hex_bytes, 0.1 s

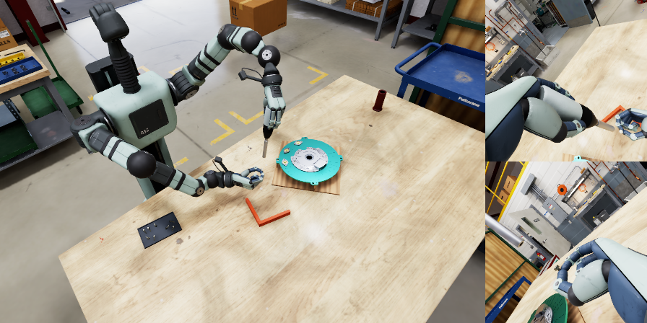R 17 827 742, 87 -16 47, 48 1 -88, 0, tips 16 34 90, 16 45 91, 5 38 53, -8 36 47. L 43 613 756, -18 98 -12, -36 5 93, 27, tips 13 -19 104, 20 -58 105, 5 -58 105, -8 -36 47. Base. Camera 983, -5 72 69, 100 7 0

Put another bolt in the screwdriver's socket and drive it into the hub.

800800800800800800FE98008008008008008008008008008008008007E77FC82E8028097F2DAC800800800800800800800800800800800800800800800
